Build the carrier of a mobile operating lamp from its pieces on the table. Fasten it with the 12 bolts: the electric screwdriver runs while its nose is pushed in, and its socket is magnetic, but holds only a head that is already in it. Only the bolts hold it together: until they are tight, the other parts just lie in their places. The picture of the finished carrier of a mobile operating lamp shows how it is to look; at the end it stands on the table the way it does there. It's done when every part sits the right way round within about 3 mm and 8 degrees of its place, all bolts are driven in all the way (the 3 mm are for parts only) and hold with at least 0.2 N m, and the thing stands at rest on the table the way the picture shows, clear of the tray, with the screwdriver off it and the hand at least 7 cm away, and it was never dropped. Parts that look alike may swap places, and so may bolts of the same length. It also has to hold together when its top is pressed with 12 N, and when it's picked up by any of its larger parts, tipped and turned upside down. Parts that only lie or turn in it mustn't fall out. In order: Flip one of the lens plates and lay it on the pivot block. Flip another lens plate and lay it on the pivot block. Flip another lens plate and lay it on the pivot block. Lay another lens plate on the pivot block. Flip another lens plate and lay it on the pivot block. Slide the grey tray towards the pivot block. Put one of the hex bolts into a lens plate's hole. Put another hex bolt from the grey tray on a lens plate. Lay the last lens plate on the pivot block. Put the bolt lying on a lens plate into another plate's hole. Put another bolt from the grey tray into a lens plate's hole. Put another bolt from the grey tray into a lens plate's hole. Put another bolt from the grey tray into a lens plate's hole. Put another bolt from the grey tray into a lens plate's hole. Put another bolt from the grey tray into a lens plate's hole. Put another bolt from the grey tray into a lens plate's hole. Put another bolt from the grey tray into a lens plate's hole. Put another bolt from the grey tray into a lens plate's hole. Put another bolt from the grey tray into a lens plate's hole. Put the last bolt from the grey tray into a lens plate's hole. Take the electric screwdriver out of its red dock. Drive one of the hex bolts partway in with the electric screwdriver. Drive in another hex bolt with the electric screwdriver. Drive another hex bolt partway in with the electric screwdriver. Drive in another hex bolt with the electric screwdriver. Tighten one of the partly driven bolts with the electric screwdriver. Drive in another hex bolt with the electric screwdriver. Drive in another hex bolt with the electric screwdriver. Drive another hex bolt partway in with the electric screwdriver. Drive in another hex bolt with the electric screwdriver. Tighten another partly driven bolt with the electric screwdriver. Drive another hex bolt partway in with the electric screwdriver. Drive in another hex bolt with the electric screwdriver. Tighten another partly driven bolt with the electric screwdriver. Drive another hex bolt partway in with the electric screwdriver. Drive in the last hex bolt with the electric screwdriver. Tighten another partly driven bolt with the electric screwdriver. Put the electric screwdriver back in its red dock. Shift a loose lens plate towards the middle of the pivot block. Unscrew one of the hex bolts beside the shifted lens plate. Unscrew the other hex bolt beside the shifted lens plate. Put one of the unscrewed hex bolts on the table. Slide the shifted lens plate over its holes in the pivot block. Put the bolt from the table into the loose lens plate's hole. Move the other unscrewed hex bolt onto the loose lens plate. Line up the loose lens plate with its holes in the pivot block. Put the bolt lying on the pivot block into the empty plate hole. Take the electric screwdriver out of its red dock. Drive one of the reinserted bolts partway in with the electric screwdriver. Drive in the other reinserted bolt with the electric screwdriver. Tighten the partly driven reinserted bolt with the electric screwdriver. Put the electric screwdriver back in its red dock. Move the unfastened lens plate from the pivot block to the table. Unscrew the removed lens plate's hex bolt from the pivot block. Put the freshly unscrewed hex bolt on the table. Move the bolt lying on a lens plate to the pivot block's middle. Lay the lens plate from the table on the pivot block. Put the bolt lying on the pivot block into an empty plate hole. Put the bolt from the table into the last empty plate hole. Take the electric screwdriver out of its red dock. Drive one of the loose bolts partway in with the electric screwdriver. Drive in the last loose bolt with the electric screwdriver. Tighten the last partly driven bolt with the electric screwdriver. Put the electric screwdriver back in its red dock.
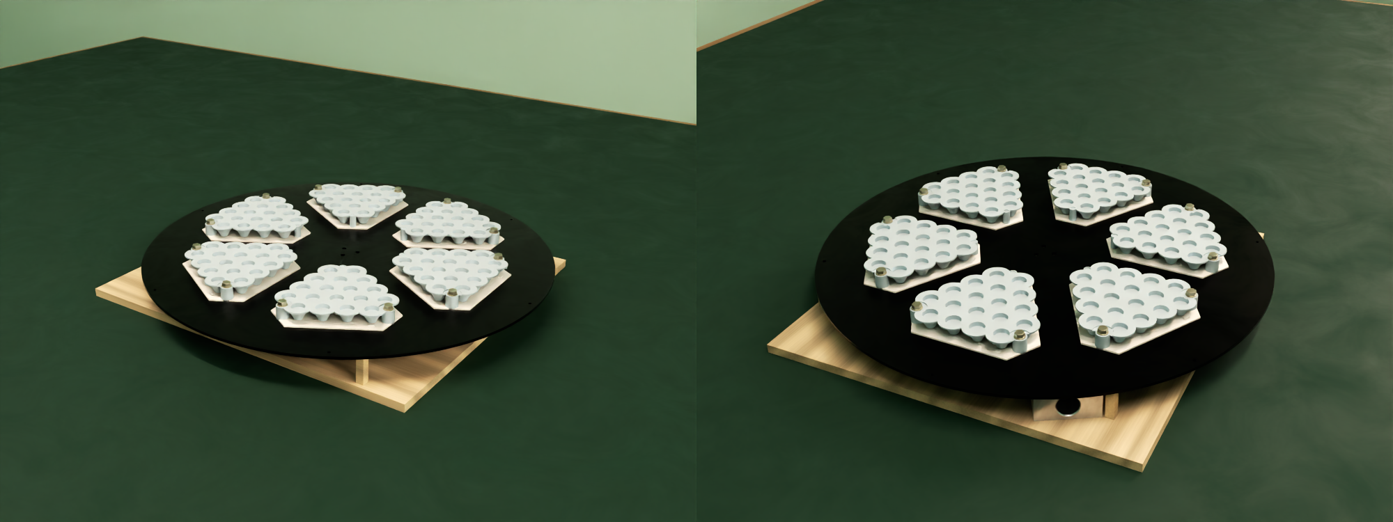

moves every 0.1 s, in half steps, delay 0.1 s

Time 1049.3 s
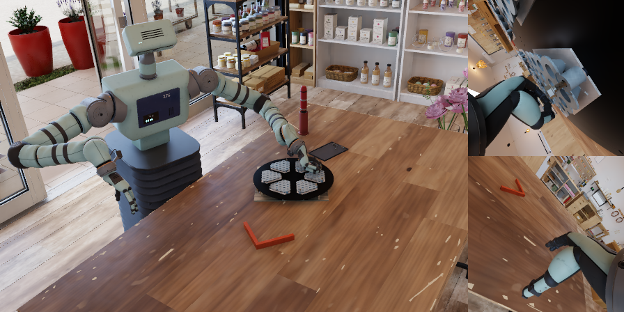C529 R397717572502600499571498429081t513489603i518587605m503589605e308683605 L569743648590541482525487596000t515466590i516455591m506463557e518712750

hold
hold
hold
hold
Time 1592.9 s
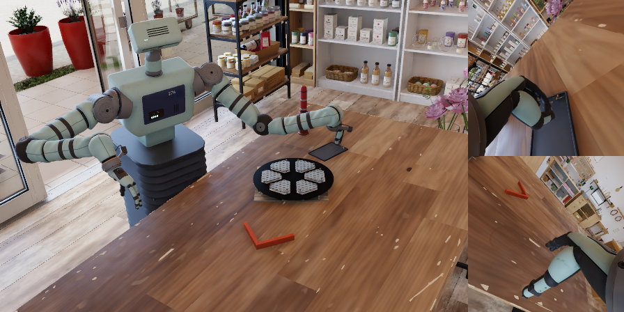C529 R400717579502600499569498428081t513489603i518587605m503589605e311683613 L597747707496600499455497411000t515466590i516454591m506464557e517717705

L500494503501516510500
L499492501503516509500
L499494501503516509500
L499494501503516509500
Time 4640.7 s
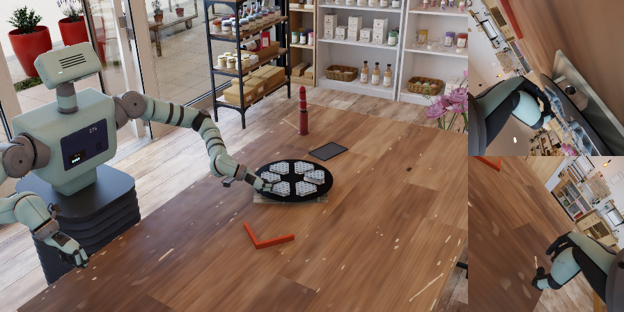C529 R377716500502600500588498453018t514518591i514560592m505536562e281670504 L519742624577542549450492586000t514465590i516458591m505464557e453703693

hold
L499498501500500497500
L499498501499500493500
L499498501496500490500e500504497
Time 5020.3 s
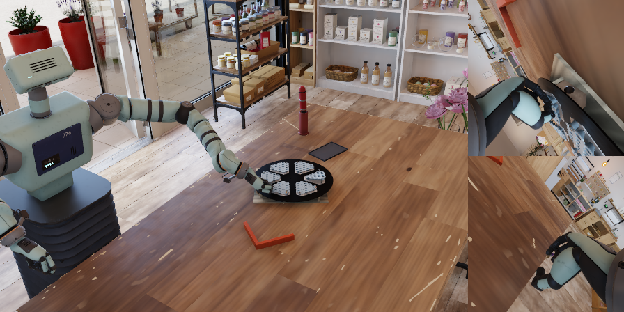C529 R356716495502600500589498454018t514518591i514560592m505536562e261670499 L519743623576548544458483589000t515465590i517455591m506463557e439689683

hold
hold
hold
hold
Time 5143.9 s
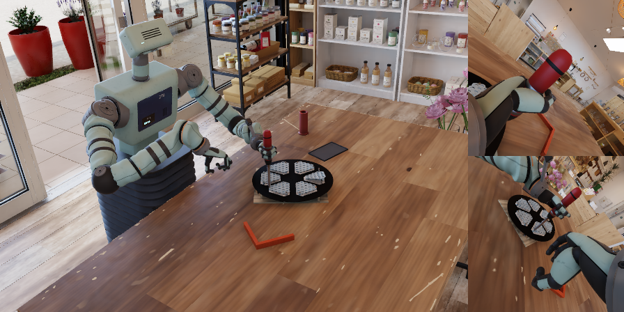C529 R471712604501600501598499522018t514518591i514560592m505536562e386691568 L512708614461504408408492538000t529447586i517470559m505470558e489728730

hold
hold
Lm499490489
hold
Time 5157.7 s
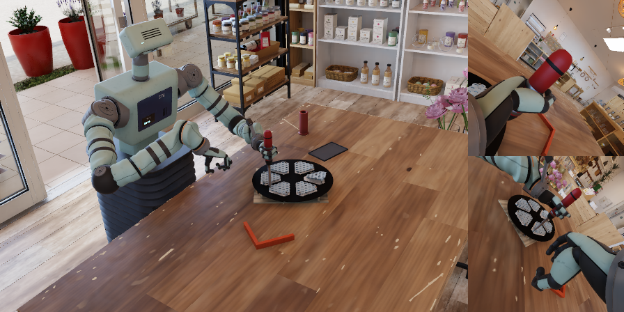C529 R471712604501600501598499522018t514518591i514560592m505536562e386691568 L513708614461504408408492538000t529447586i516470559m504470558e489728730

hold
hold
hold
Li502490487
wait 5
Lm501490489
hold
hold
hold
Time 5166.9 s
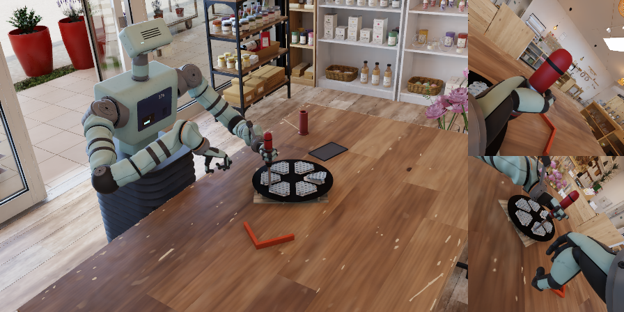C529 R471712604501600501598499522018t514518591i514560592m505536562e386691568 L513710614461504408408492538000t529447586i517470559m505471558e489728731

hold
hold
L501506501
hold
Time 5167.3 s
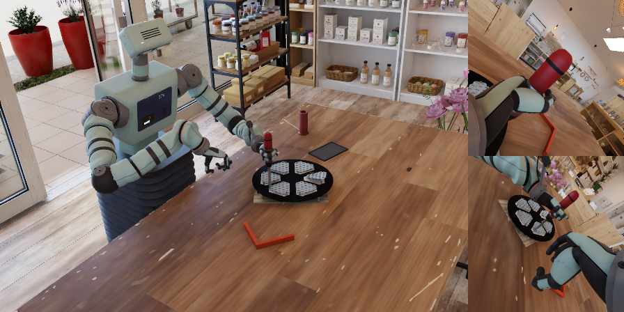C529 R471712604501600501598499522018t514518591i514560592m505536562e386691568 L513711614461503408408491538000t529447586i517470559m504471558e489728731

L499506501
hold
Lm501490490
L499506501
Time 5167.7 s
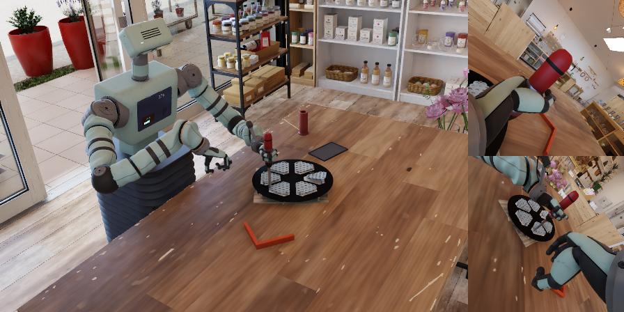C529 R471712604501600501598499522018t514518591i514560592m505536562e386691568 L513711614461504408408492538000t529447586i517470559m504471558e489728731

hold
hold
hold
hold
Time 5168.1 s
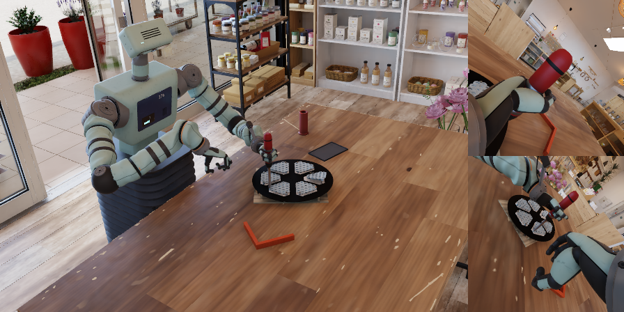C529 R471712604501600501598499522018t514518591i514560592m505536562e386691568 L513711614461504408408492538000t529447586i517470559m505471558e489728731

L499506501
hold
hold
Lm500490489
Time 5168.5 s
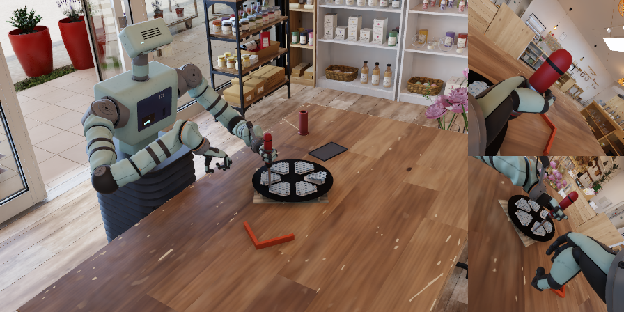C529 R471712604501600501598499522018t514518591i514560592m505536562e386691568 L513711614461504408408492538000t529447586i517470559m505471558e489728731

hold
L500504500
L500500500499500501500
L499496501
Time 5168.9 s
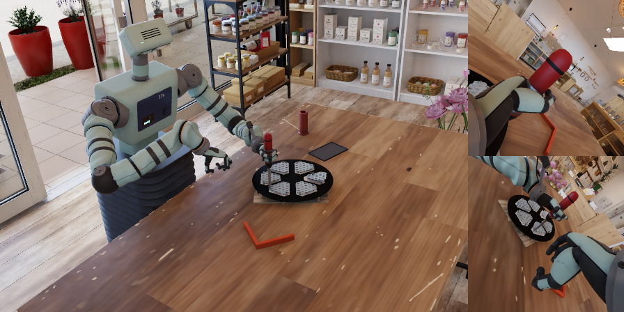C529 R471712604501600501598499522018t514518591i514560592m505536562e386691568 L513711613461504408408492539000t529447586i517470559m505471558e489728730

L499494501499500501500
L499492501
L499488501m499490490
L497486500
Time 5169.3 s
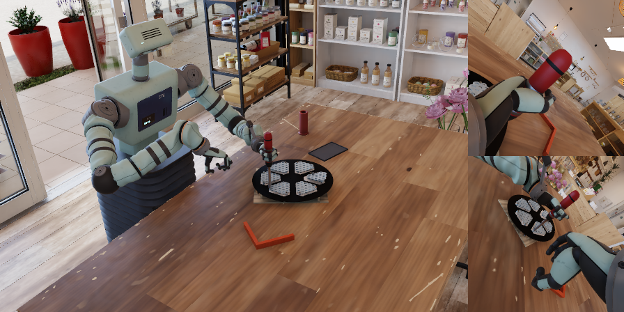C529 R471712604501600501598499522018t514518591i514560592m505536562e386691568 L513710613461504408408491538000t529447586i517470559m504471558e489728730

L496484501
L497486503
L500488503
L499492501501500499500m501490490
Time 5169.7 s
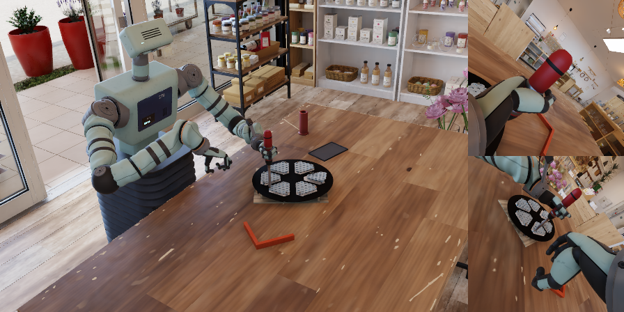C529 R471712604501600501598499522018t514518591i514560592m505536562e386691568 L513708613461503408408491539000t529447586i516470559m504470558e489728730

L499496501
hold
hold
hold
hold
Lm500490489
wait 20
Lm501490490
hold
hold
hold
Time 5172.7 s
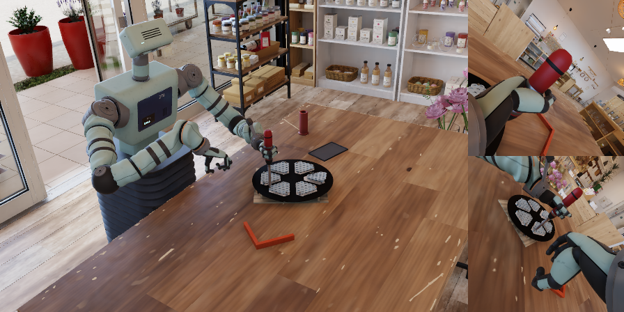C529 R471712604501600501598499522018t514518591i514560592m505536562e386691568 L513708613461503408408491539000t529447586i516470559m505471558e489728730

hold
hold
hold
hold
hold
Lm500490489
hold
hold
Li502490488
hold
hold
hold
hold
hold
hold
hold
hold
hold
hold
Lm500490489
hold
hold
hold
Li501490487
hold
hold
hold
Lm500490490
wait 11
Li502490488
hold
hold
hold
hold
Lm500490489
hold
hold
Li502490487
hold
hold
hold
hold
hold
hold
Lm501490489
hold
hold
hold
hold
hold
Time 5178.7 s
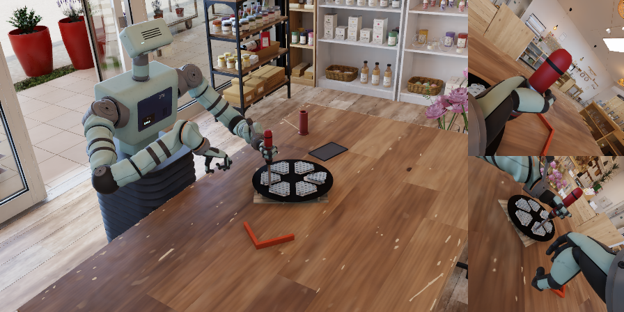C529 R471712604501600501598499522018t514518591i514560592m505536562e386691568 L513708613461503408408491539000t530447586i517470559m505471558e489728730

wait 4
Lm500490490
hold
hold
hold
L497498503
L500502503i501490487
L500504503
L499504501
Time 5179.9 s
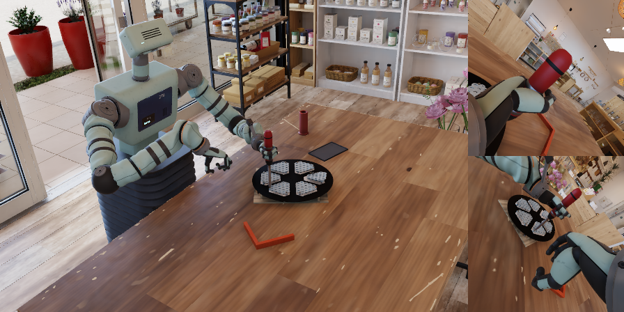C529 R471712604501600501598499522018t514518591i514560592m505536562e386691568 L513709614461503408408492539000t529447586i516470559m505470558e489728730

L497504500
L497504500
L496506501
L499510501499500501500m500490489
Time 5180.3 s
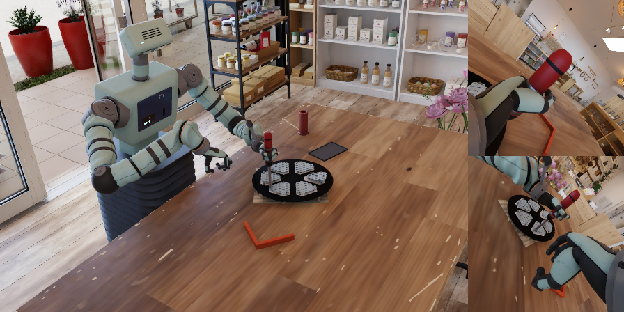C529 R471712604501600501598499522018t514518591i514560592m505536562e386691568 L513710613461504408408492539000t529447586i516470559m505470558e489728730

L499510501
L499510501
L500510503
L500512503
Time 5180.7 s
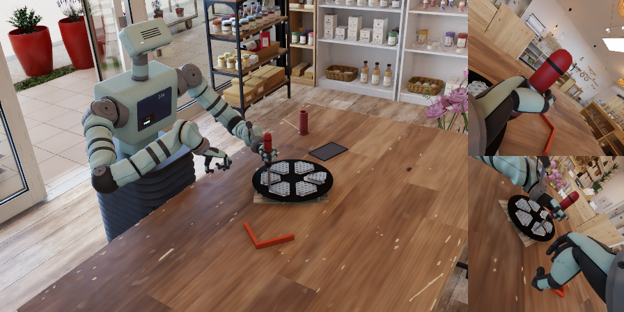C529 R471712604501600501598498522018t514518591i514560592m505536562e386691568 L513711614461504408408492539000t529447586i516470559m505471558e488728730

L500508500
hold
hold
L500508503
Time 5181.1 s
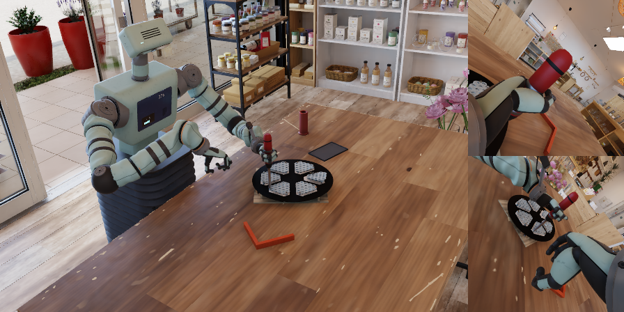C529 R471712604501600501598499522018t514518591i514560592m505536562e386691568 L513712613461504408408492539000t529447586i516470559m505471558e488728730

hold
hold
L500506500i502490487m500490490
hold
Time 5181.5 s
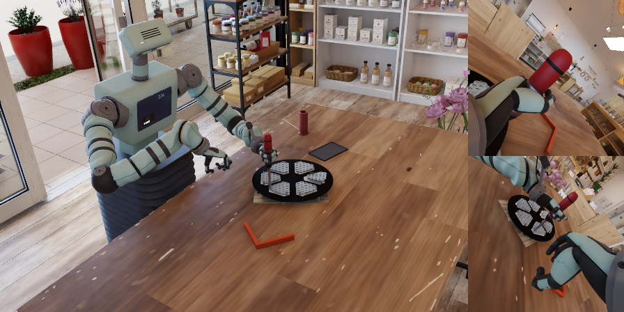C529 R471712604501600501598499522018t514518591i514560592m505536562e386691568 L513712613461504408408492539000t529447586i516470559m505471558e488728730

hold
L499504501i502490487
L499500501
L499494501
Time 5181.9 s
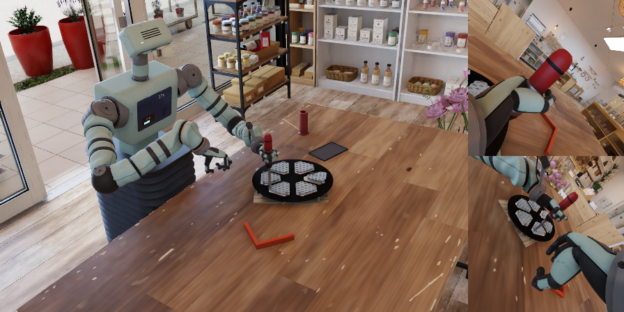C529 R471712604501600501598499522018t514518591i514560592m505536562e386691568 L513711613461504408408492538000t530447586i517470559m505470558e488729730

L499492501499500501500
L499490501
L499488501
L497484503i501490487
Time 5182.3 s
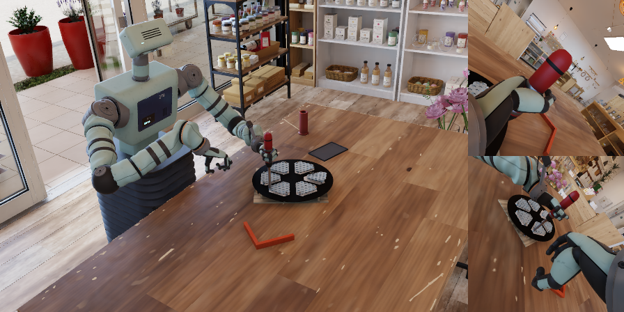C529 R471712604501600501598499522018t514518591i514560592m505536562e386691568 L513710613461504408408491538000t530447586i517470559m505470558e488729730

L496482504
L497486503
L499488501
hold
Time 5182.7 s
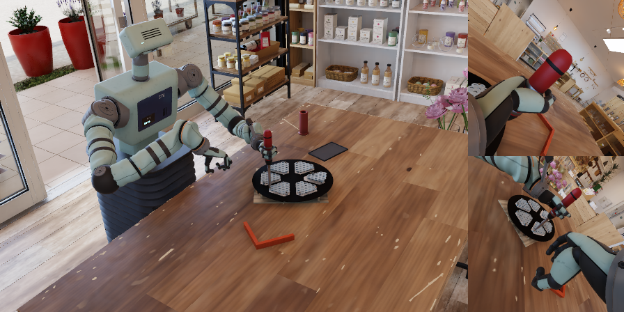C529 R471712604501600501598499522018t514518591i514560592m505536562e386691568 L513708614461503408408491538000t529447586i516470559m504470558e489728730

L499494501
hold
hold
Lm500490489
hold
Li502490487
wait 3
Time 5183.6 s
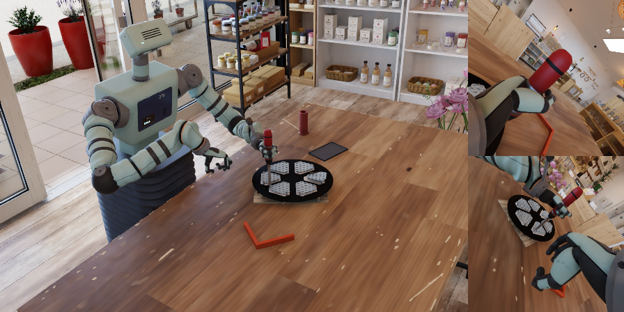C529 R471712604501600501598499522018t514518591i514560592m505536562e386691568 L513707614461503408408491538000t529447586i517470559m505471558e489728730

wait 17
Lm501490489
hold
hold
hold
hold
hold
hold
Lm500490489
hold
hold
hold
hold
hold
hold
hold
hold
hold
hold
Lm500490489
hold
hold
hold
hold
hold
hold
hold
hold
hold
Li501490486
hold
hold
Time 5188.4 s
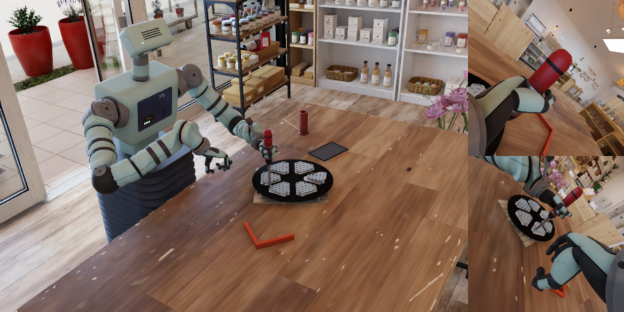C529 R471712604501600501598499522018t514518591i514560592m505536562e386691568 L513707614461503408408491538000t529447586i516470559m505471558e489728730

hold
hold
Lm500490489
Li502490487
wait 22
Li502490488m501490489
hold
hold
hold
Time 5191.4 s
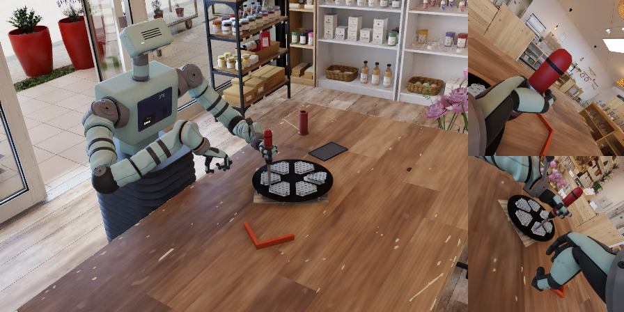C529 R471712604501600501598499522018t514518591i514560592m505536562e386691568 L513707614461503408408491538000t530447586i517470559m505471558e489728730

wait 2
L499496501501500499500
L500492500
L501490499
L516488487501494499500
L533488476503488500500m500490489
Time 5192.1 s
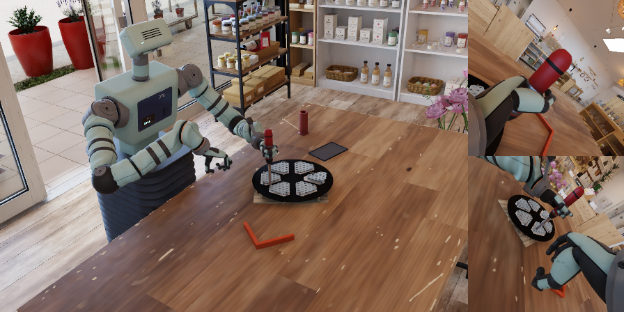C529 R471712604501600501598499522018t514518591i514560592m505536562e386691568 L515706612463504407407492537000t530447586i517470559m505471558e489727728

L547488468503484500500
L557490464501480499500e499490445
L550498471501482499500
L534504481501488499500i501490487
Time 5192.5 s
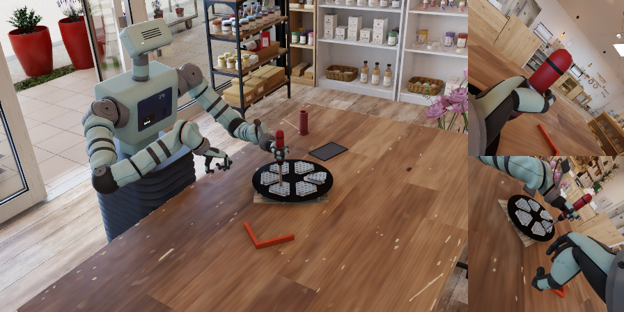C529 R471712604501600501598499522018t514518591i514560592m505536562e386691568 L527706605474505404404491525000t530447586i517470559m505471558e489726718

L516506490500492500500
L503506497500496500500
Lm500490490
hold
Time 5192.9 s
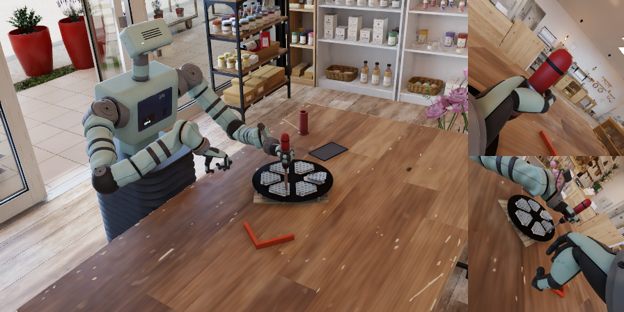C529 R471712604501600501598499522018t514518591i514560592m505536562e386691568 L529708603477505403403491522000t529447586i516470559m505471558e488726715

L499496501
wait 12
Li502490488
hold
hold
hold
hold
hold
hold
hold
Li502490487
hold
hold
hold
hold
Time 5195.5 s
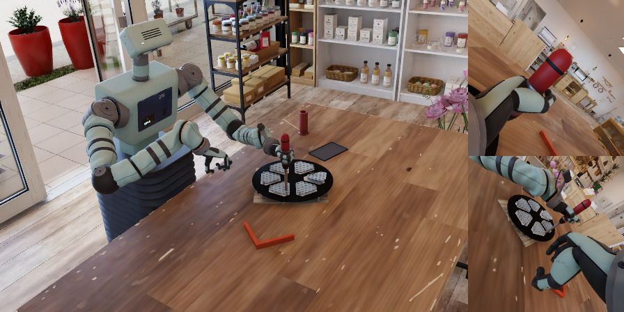C529 R471712604501600501598499522018t514518591i514560592m505536562e386691568 L529708603477505403403491522000t529447586i516470559m504471558e488726715

hold
hold
hold
hold
hold
hold
hold
Lm500490489
hold
hold
hold
hold
Li501490487
hold
hold
hold
hold
hold
hold
hold
hold
hold
Li502490487
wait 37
Li502490488
Lm501490490
hold
hold
hold
hold
hold
hold
Lm500490489
hold
hold
hold
hold
L497498503i501490487
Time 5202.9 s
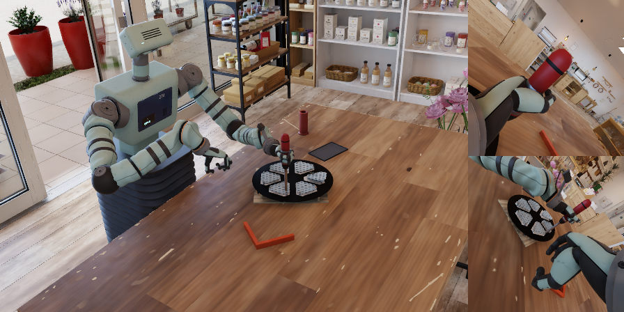C529 R471712604501600501598499522018t514518591i514560592m505536562e386691568 L529708603477505403403491522000t529447586i517470559m505471558e488726715

L497500500
L497502500
L499504501m500490489
L499506501
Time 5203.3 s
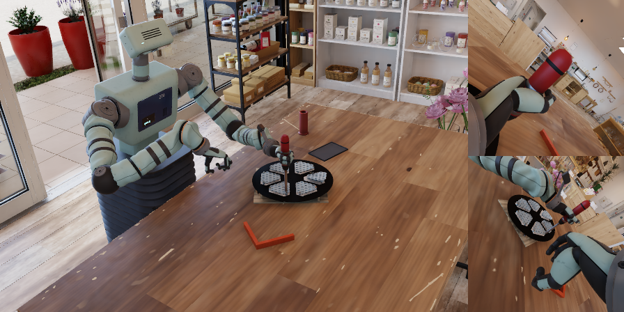C529 R471712604501600501598499522018t514518591i514560592m505536562e386691568 L529709603477505403403492522000t529447586i516470559m505471558e487727715

L499506501
L499506504500500500500
L499508504
L500510503499500501500
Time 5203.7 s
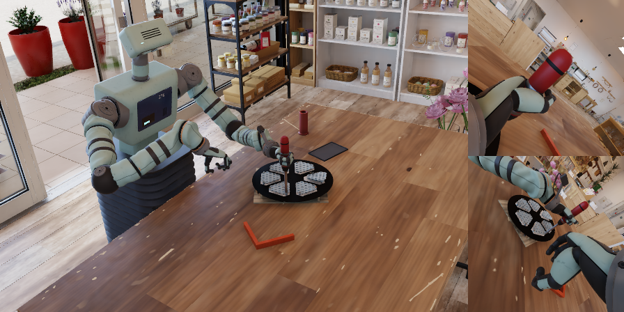C529 R471712604501600501598499522018t514518591i514560592m505536562e386691568 L528710603477505403403492522000t529447586i516470559m505471558e487727715

L500510503
L500508503
Li502490487
L499504501
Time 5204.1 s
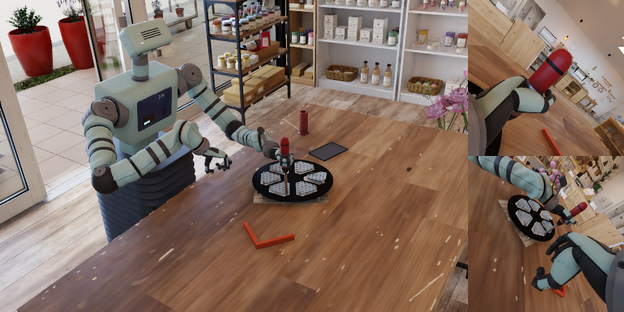C529 R471712604501600501598499522018t514518591i514560592m505536562e386691568 L529711603477505403403492522000t529447587i516470559m505471558e487727715

Lm499490490
hold
L500504503
hold
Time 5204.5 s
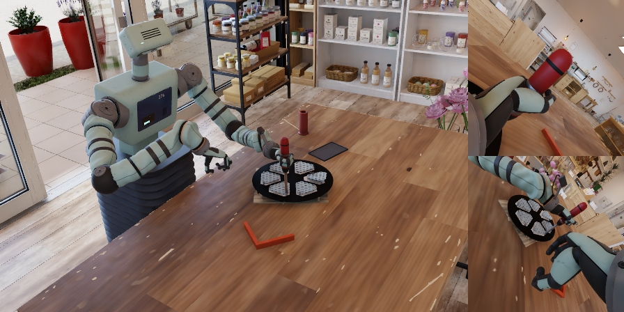C529 R471712604501600501598499522018t514518591i514560592m505536562e386691568 L528711603477505403403492522000t529447587i517470559m504470558e487727715

hold
Lm500490489
hold
Lm501490489
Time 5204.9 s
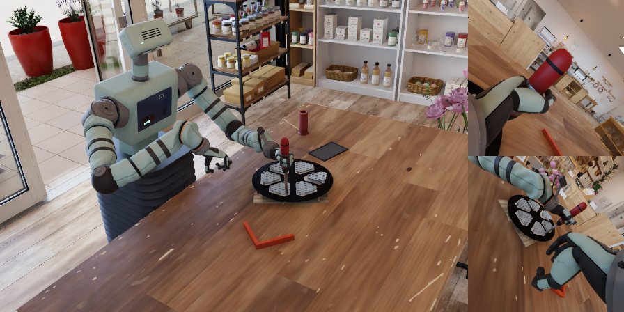C529 R471712604501600501598499522018t514518591i514560592m505536562e386691568 L529712603478505403403492522000t529447587i517470559m504470558e486727715

L500502500
L499500501
L497498503499500501500
L500494503
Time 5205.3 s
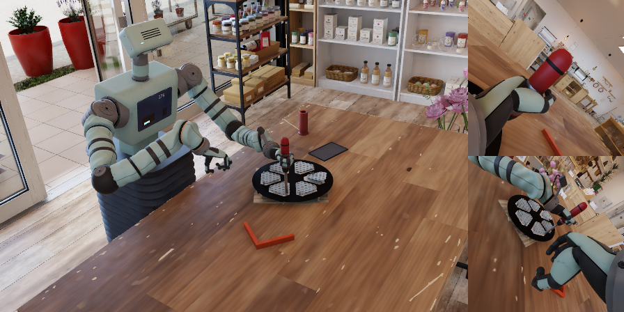C529 R471712604501600501598499522018t514518591i514560592m505536562e386691568 L529711603477505403403492522000t529447587i517470559m505471558e486727715

L499490501500500500500
L499488501
L497484503
L497482506
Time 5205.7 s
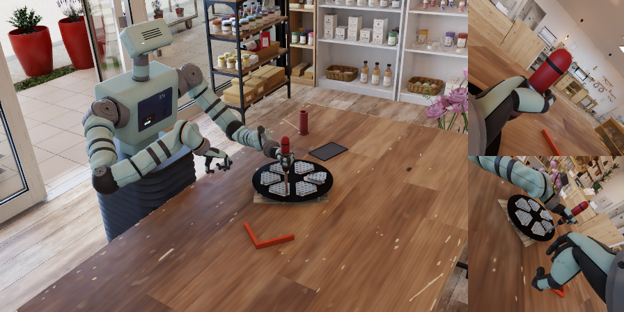C529 R471712604501600501598499522018t514518591i514560592m505536562e386691568 L529710603477505403403492522000t529447587i517470559m505471558e487727715

L499486504
L499486501
L499486501
L499490501
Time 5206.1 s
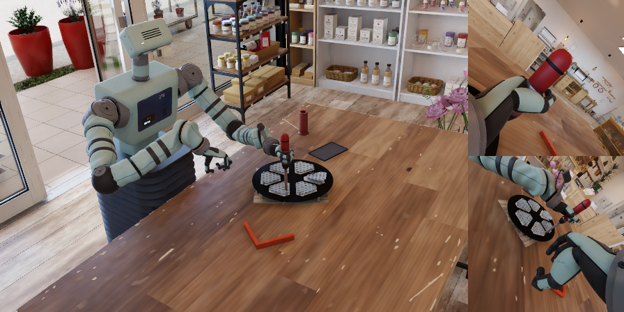C529 R471712604501600501598499522018t514518591i514560592m505536562e386691568 L529707603477505403403492522000t529447587i517470559m505471558e487726715

hold
hold
hold
hold
hold
Lm500490489
hold
hold
hold
hold
hold
hold
Li501490487
hold
hold
hold
hold
hold
hold
hold
hold
hold
hold
hold
hold
Li502490487
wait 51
Lm500490490
hold
hold
hold
hold
hold
hold
hold
hold
hold
hold
hold
Lm501490489
hold
hold
hold
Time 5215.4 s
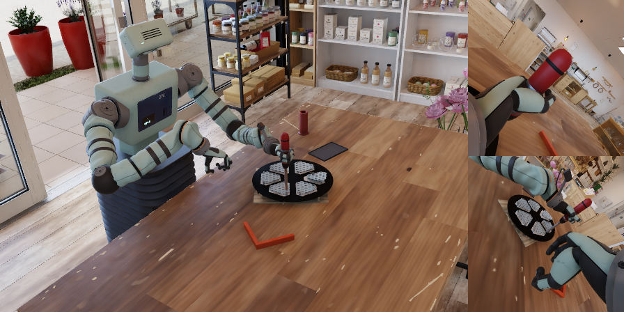C529 R471712604501600501598499522018t514518591i514560592m505536562e386691568 L529707603477505403403492522000t529447587i517470559m505471558e487726715

hold
Li502490488
Lm500490489
hold
hold
hold
hold
hold
hold
hold
hold
Li501490487
hold
hold
Lm500490489
hold
hold
hold
hold
hold
hold
hold
hold
hold
hold
hold
Li502490487
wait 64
Li501490487
hold
hold
hold
hold
hold
hold
hold
Li502490487
hold
hold
hold
hold
hold
hold
hold
hold
hold
hold
hold
hold
hold
hold
hold
hold
R494498497500502500500 L499492501
